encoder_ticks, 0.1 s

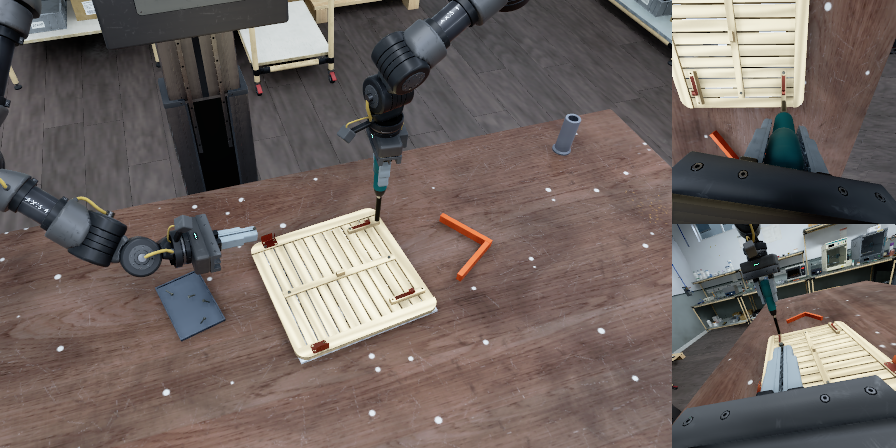R joints 49 31 -100 83 -2 35 -137, 431 0 153, -9 98 -16, 100 9 0, 2. L joints 88 44 -124 126 -62 -21 -111, 367 298 172, 0 0 -100, -99 14 0, 34. Torso joints 869. Base. Camera 1189 -86 1007, -63 22 -74, 32 95 1
2608,2395,907,2988,2031,2449,489,2,3051,2548,641,3482,1348,1813,783,34,869,0,0,2048

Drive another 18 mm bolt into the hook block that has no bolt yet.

2608,2395,907,2989,2031,2448,489,3,3058,2551,643,3492,1341,1816,812,0,869,0,0,2048
